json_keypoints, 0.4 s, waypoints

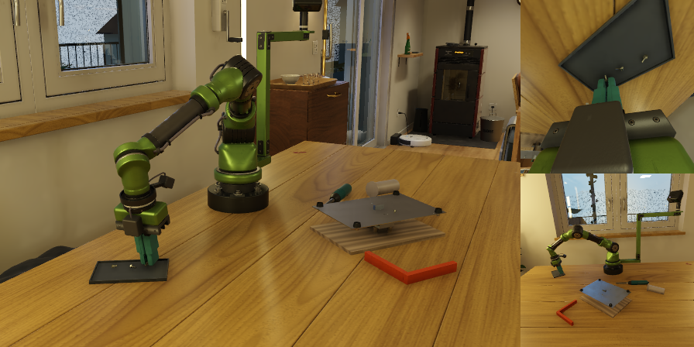R 38 -450 782, -3 21 -98, -99 -14 0, 6. Camera 716 -1305 1244, -43 87 -26, 90 45 1
{"arm": {"points": [41.9, -475.5, 899.2, 51.1, -448.3, 782.0, 25.4, -451.8, 782.0]}}

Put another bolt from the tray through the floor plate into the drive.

{"arm": {"points": [122.1, -416.2, 1007.3, 127.2, -389.2, 890.0, 107.5, -392.5, 890.1]}}
